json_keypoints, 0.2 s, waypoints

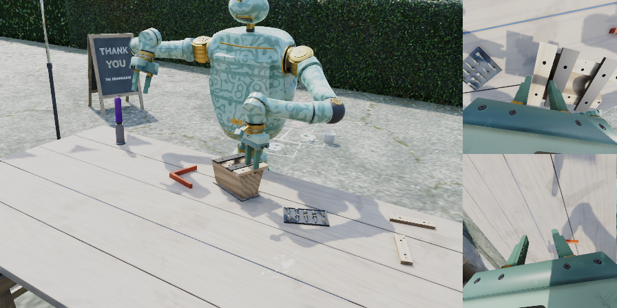R 426 -309 307, 34 0 -94, -92 18 -34, 48. L 476 252 137, -1 0 -100, -39 -92 1, 34. Base. Camera 1634 830 692, -80 -46 -38, -51 86 4
{"right": {"points": [385.0, -309.2, 419.9, 457.3, -315.2, 318.5, 394.8, -303.1, 295.8]}, "left": {"points": [477.1, 252.7, 257.1, 466.1, 227.4, 137.3, 486.9, 276.8, 136.9]}, "base": [0.0, 0.0, 0.000]}

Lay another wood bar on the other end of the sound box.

{"left": {"points": [477.1, 251.8, 260.6, 466.0, 226.5, 140.8, 486.8, 275.9, 140.5]}, "base": [0.0, -0.1, 0.000]}
